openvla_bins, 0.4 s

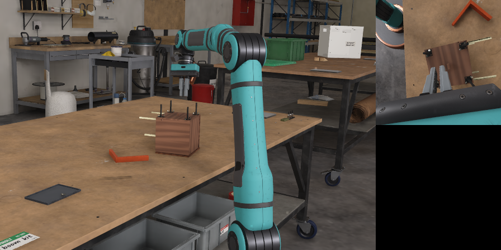R -17 -130 2040, -5 100 -8, -95 -3 31, 8. Base. Camera 555, 3 -98 -21

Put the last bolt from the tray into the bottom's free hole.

88 139 65 141 140 121 21 128 128 128
